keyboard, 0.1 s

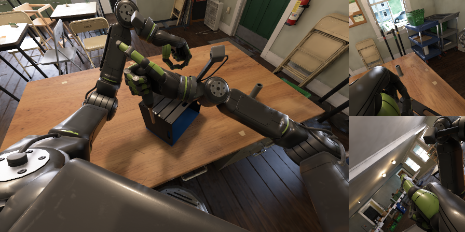R -120 179 209, -80 -9 -59, -57 -16 81, 0, tips 64 95 80, 22 34 62, 5 32 58, -11 29 54, -28 42 70. L 26 279 416, 31 90 -31, -93 21 -31, 0, tips 18 -39 106, 19 -51 108, 6 -44 68, -10 -42 60, -21 -40 55. Base. Camera 609, 0 81 59, 100 0 0

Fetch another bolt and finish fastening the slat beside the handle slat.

L> d3 r3 s8 i1 e5 j1
